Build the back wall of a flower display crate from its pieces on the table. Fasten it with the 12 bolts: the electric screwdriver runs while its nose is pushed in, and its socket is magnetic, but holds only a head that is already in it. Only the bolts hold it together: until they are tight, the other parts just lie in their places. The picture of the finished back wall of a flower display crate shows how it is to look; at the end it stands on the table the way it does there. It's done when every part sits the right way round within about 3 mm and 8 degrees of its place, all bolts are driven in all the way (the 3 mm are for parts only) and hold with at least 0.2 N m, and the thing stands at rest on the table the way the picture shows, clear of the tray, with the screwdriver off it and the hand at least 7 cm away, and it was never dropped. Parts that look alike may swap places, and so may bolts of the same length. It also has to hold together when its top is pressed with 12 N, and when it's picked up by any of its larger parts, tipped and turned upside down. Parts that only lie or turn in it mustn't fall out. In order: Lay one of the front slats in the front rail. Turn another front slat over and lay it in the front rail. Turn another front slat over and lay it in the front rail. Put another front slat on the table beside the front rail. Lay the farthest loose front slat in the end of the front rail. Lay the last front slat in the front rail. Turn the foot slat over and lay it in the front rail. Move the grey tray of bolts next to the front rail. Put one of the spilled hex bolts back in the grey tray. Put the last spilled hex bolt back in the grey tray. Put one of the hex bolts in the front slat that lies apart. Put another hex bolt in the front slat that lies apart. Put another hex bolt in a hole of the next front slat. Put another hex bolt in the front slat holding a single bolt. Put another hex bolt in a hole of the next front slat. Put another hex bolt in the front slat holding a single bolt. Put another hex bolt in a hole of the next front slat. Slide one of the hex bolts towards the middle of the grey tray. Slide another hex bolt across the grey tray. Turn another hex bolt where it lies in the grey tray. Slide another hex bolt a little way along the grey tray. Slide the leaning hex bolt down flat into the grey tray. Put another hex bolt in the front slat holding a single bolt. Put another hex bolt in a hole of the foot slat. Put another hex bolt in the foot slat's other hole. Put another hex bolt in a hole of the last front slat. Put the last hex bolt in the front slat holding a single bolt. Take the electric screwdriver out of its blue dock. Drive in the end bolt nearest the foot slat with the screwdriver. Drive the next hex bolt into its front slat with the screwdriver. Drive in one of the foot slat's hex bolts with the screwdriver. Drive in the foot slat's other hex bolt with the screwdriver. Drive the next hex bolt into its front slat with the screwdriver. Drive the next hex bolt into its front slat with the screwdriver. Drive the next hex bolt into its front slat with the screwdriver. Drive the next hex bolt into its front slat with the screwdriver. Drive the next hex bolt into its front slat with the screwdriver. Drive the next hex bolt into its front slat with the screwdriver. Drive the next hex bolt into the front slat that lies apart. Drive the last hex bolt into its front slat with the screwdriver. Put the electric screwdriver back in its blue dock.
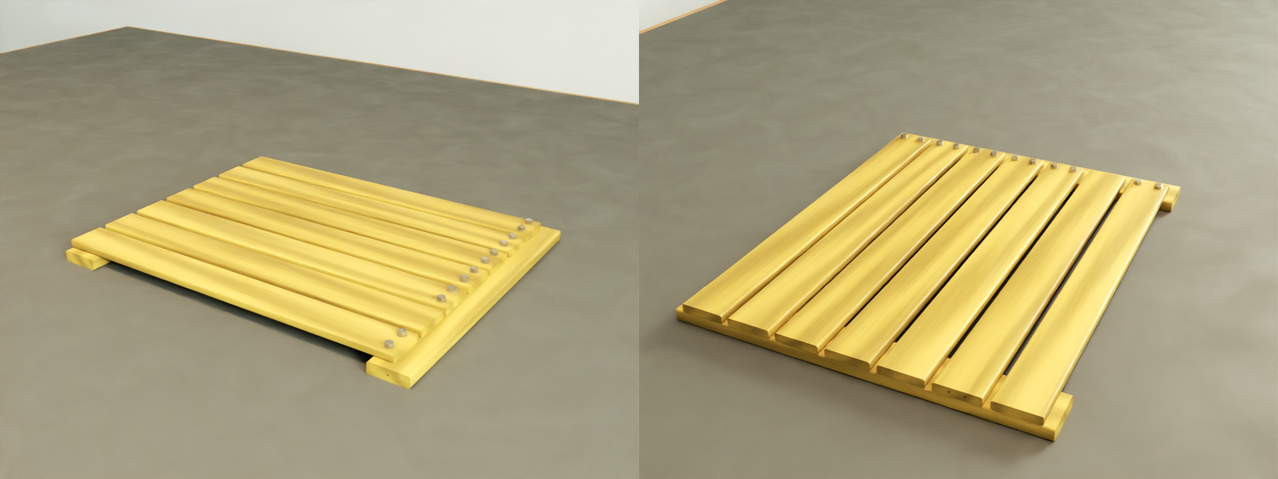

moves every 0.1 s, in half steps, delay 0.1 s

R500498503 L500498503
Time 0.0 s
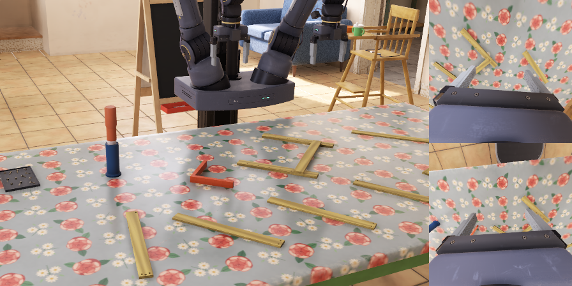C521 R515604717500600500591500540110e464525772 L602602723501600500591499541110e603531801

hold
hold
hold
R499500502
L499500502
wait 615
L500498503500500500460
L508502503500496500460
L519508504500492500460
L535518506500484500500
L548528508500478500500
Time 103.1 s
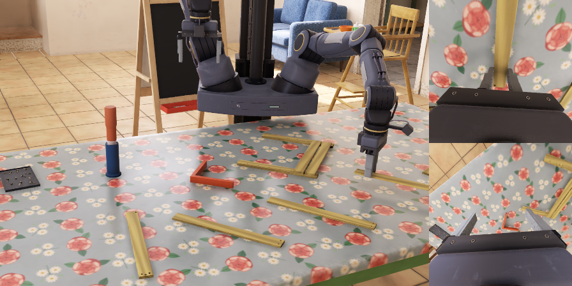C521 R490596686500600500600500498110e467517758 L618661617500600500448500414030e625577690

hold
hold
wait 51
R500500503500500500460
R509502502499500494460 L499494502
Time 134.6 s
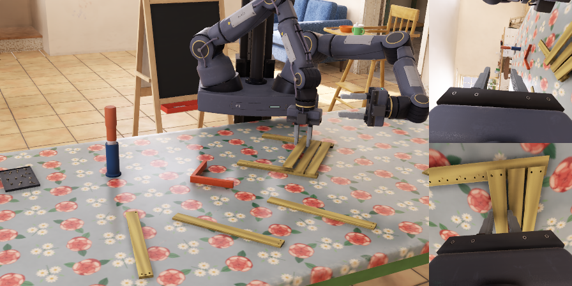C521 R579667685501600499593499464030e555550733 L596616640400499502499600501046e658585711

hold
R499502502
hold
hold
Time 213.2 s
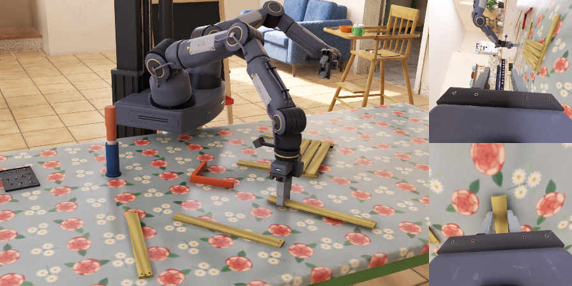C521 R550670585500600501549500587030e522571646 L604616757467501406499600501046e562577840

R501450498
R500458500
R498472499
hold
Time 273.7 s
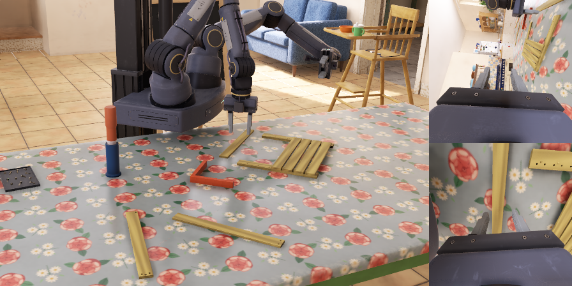C521 R525661697500600500598500480052e508534731 L604616757467501406499600501046e562576840

R470470399500474500500
R472470400500474500500
R473474398498472499500
R472480395497472500500e501490421
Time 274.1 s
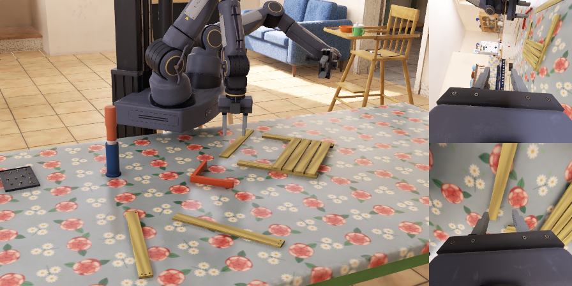C521 R519655676500600501600500500052e508528711 L604616757467501406499600501046e562576840

R472486395499472502500
R473492398500472500500
R470496399500472500500e498506419
R467496396500472500500
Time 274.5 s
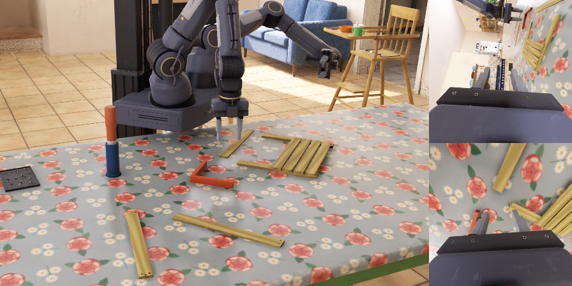C521 R514652654500600501598499521052e508526693 L604616757467501406499600501046e562576840

R467496399499472502500
R472498403498472499500
R469498400498472499500
R467498396500472500500e493522428
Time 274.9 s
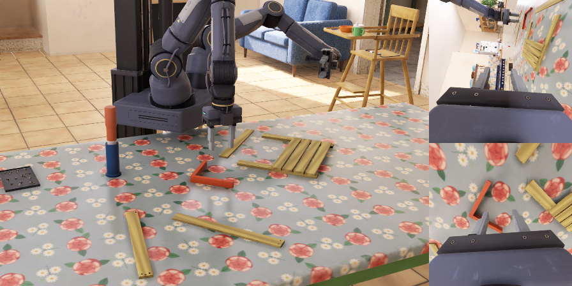C521 R507651633500600501592499540052e505528676 L604616757467501406499600501046e562576840

R468498395500472500500
R471500397500472500500
R471504397498472499500
R470510399498472499500e495542432
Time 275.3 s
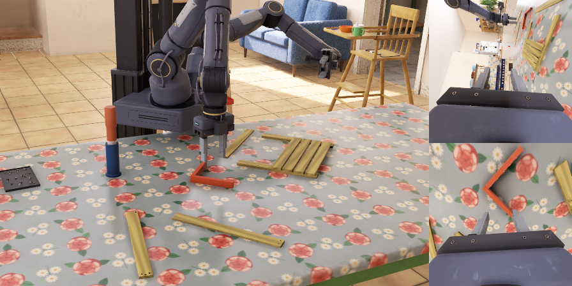C521 R501651611500600501581499558052e503533661 L604616757467501406499600501046e562576840

R472514400500474500500
R472516400499474502500
R473518398497472500500
R472518395498472499500
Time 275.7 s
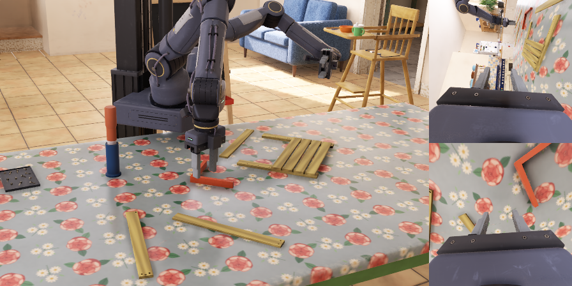C521 R495654590499600501568500573052e501542646 L604616757467501406499600501046e562576840

R472520400500474500500
R471522402500474500500
R478526419498478499500e481570449
R484526441498484499500
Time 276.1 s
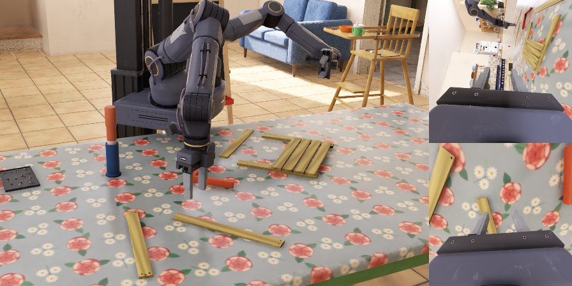C521 R490659568499600501552499585052e496556632 L604616757467501406499600501046e562576840

R490528463498488499500
R494524478498494499500
R497520490
R502512497
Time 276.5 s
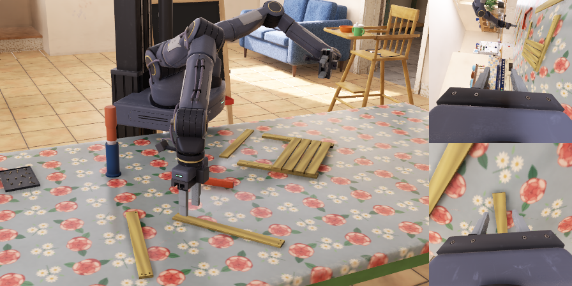C521 R487665559499600501544499590052e493567626 L604616757467501406499600501046e562576840

hold
hold
hold
hold
hold
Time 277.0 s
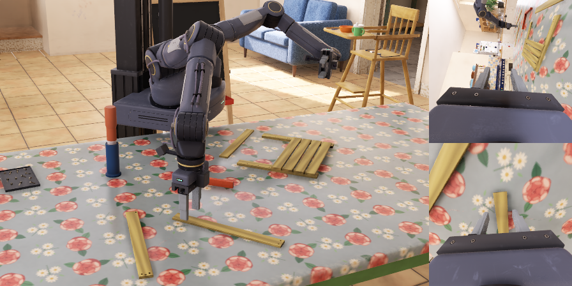C521 R488666558500600501544500590052e493568625 L604616757467501406499600501046e562576840

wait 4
R499500502500498500490
R496504502
R495508504
R495514506498500499500
R497516508
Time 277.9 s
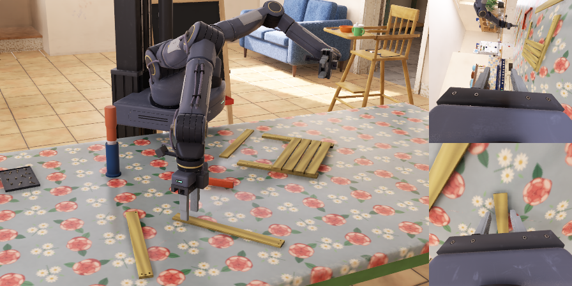C521 R487668559499600501543500590042e493568625 L604616757467501406499600501046e562576840

R497516508
R498512503
R497508500
R497504500
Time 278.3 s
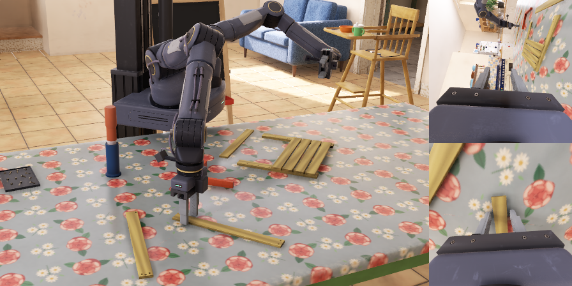C521 R487671559500600500543500590042e493569625 L604616757467501406499600501046e562576840

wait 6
R499498502500500500479
hold
hold
hold
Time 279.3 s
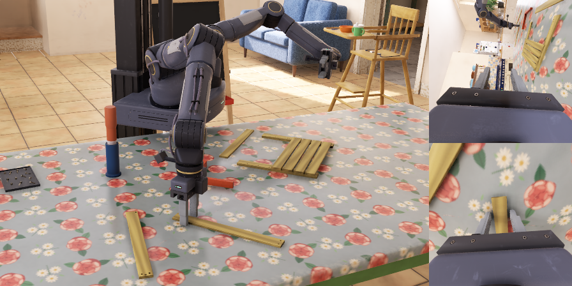C521 R487672559500600500543500590042e493570624 L604616757467501406499600501046e562576840

hold
hold
hold
R500490500
R500478500
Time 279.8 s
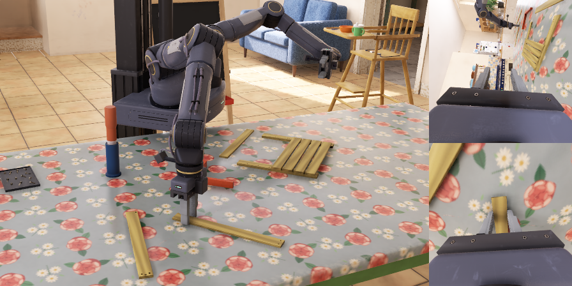C521 R487671560500600500543500590030e493570624 L604616757467501406499600501046e562576840

R502462501
R500452503
R498454503
R498466503
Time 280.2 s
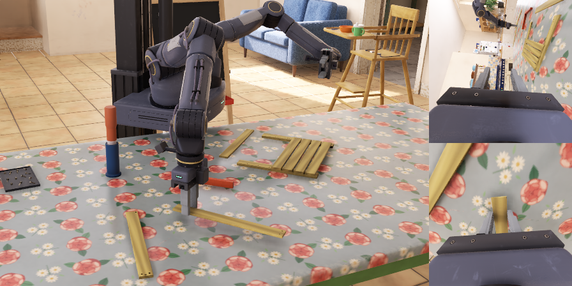C521 R487664559500600500543500590030e493565626 L604616757467501406499600501046e562576840

R499482502
hold
hold
hold
R499498502
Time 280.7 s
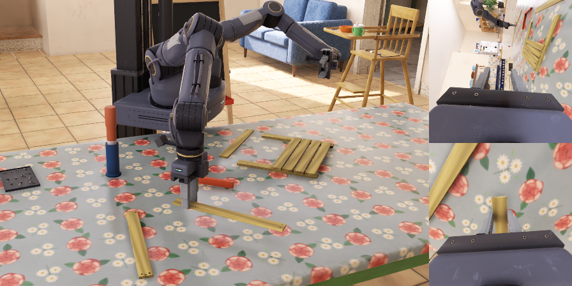C521 R487661560500600500543500590030e493563627 L604616757467501406499600501046e562576840

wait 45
R499496502
R499490502
R496484505
R492476514
R484468525e503464520
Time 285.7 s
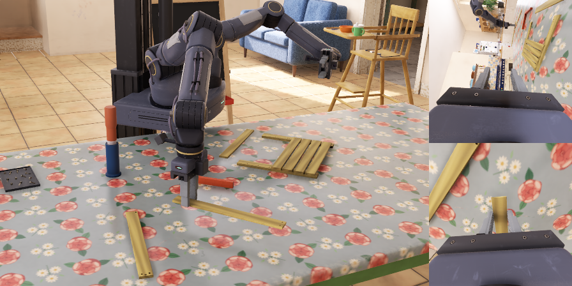C521 R487659560500600500543500590030e493562628 L604616757467501406499600501046e562576840

R474464543
R465466558
R456474574
R449484587500502500500
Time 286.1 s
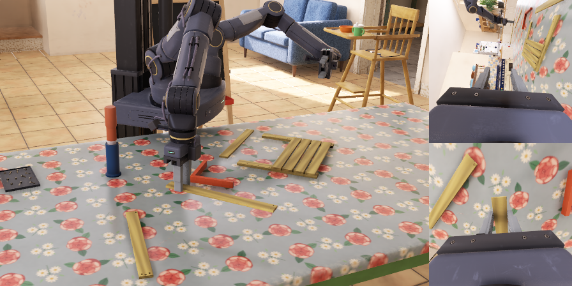C521 R481652570500600500543500590030e492551633 L604616757467501406499600501046e562576840

R447498593
R447510593
R450518592e477466525
R454526590
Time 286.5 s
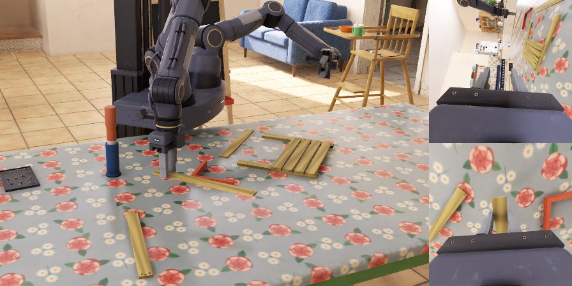C521 R470653589500600500544500590030e486539641 L604616757467501406499600501046e562576840

R461534580
R468538568
R475540551
R482538534
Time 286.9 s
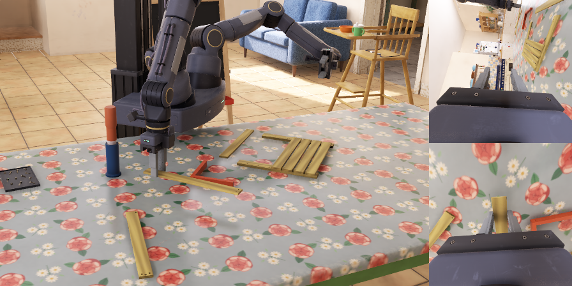C521 R463660605500600500544500590030e481535643 L604616757467501406499600501046e562576840

R488536516
R492530504
R496524499
R497516500
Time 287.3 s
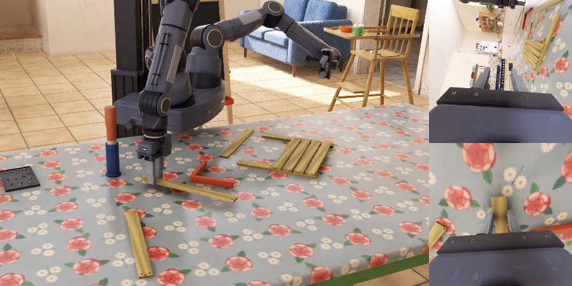C521 R460667608500600500544500590030e479538639 L604616757467501406499600501046e562576840

R500512500
R500508500
hold
hold
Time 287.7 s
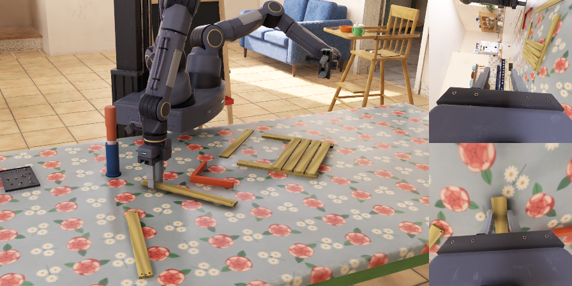C521 R461670608500600500544500590030e478540637 L604616757467501406499600501046e562576840

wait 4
R500502500
R500504500
R499506502
R499506502
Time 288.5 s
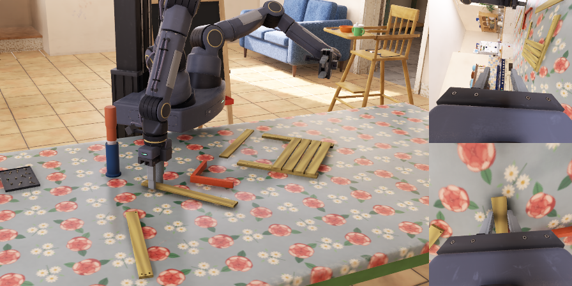C521 R461671608500600500544500590030e478541636 L604616757467501406499600501046e562576840

R499504502
R497504500
R497504500
R499498502
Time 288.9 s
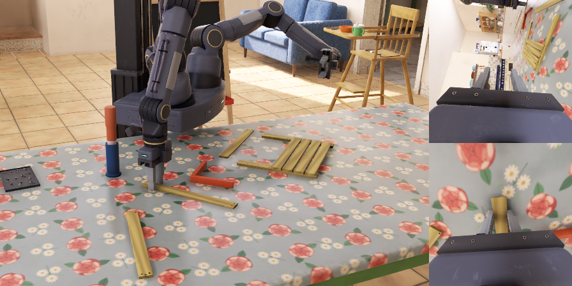C521 R461672608500600500544500590030e478542636 L604616757467501406499600501046e562576840

hold
hold
R497500500
hold
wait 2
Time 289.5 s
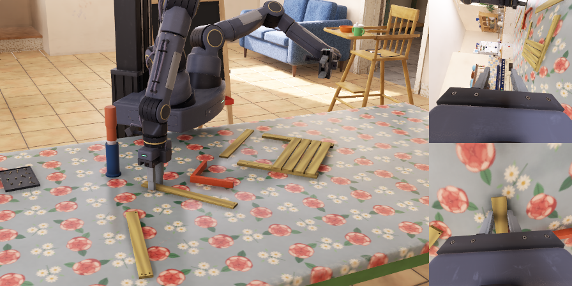C521 R461672608500600500544500590030e478541636 L604616757467501406499600501046e562576840

R499500502500500500516
hold
hold
hold
hold
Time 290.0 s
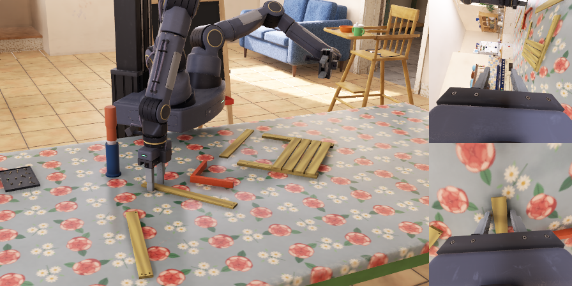C521 R461672608500600500544500590046e478542636 L604616757467501406499600501046e562576840

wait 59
R500496500
R498490499
R500482500500504500506
R504476498500514500500
R510472497500526500500
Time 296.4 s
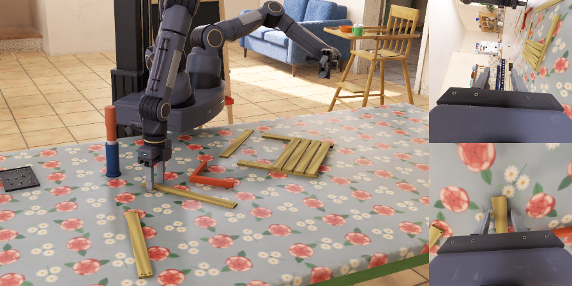C521 R461670608500600500545500589046e478540637 L604616757467501406499600501046e562576840

R515468493500540500500
R519470491500552500500
R525478489498562499500
R528484488498570499500
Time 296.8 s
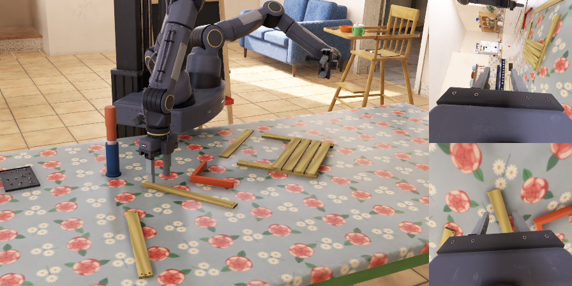C521 R464664606500600500567500574052e483537641 L604616757467501406499600501046e562576840

R529484487500572500500e553510516
R529482487500572500500
R529484487500572500500
R528488486500574500500
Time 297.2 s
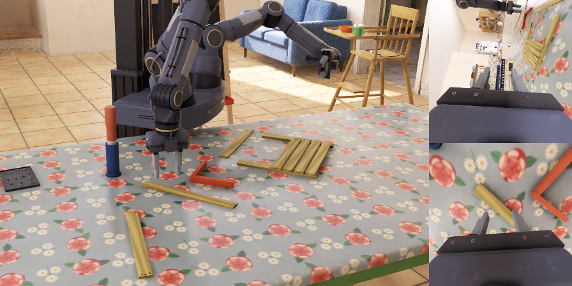C521 R470660604500600500595500532052e493539645 L604616757467501406499600501046e562576840

R528492486501572498500e551522512
R529492484500572500500
R529494484500572500500
R529496484498572499500
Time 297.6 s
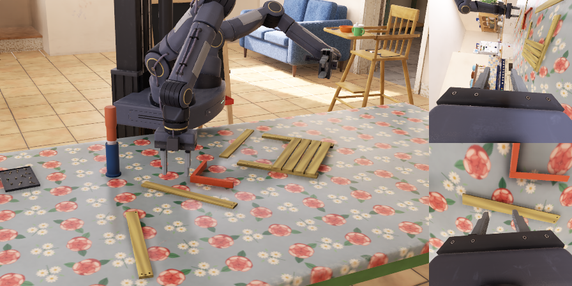C521 R477658601499600500598501479052e503543648 L604616757467501406499600501046e562576840

R526496485498572499500
R528496486500572500500e542530511
R529496487500574500500
R529498487500572500500
